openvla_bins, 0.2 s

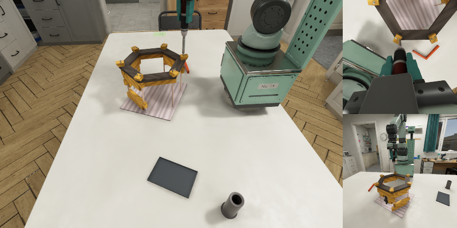R 51 -367 676, 1 70 71, -78 -44 44, 30. Camera 584, -1 -70 -72

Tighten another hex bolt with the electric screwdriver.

128 128 128 128 128 128 0
